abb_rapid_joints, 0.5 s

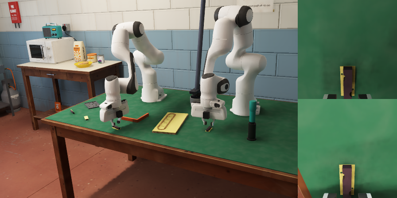R joints 1 33 9 121 -11 26 -60, 619 -252 39, 0 0 -100, -98 20 0, 27. L joints 11 14 3 160 -8 6 27, 410 261 41, 0 0 -100, -8 100 0, 27. Camera 1935 900 729, -79 -54 -30, -54 84 -7
T_ROB_R: MoveAbsJ [1.1,33.0,9.0,121.4,-11.5,26.2,-59.6], vmax, fine, tool0;
T_ROB_R: g_MoveTo 27.0;
T_ROB_L: MoveAbsJ [11.3,13.7,2.5,160.5,-8.3,5.7,26.5], vmax, fine, tool0;
T_ROB_L: g_MoveTo 27.0;

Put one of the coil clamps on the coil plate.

T_ROB_R: MoveAbsJ [1.3,35.2,8.4,120.6,-12.0,24.8,-59.4], vmax, fine, tool0;
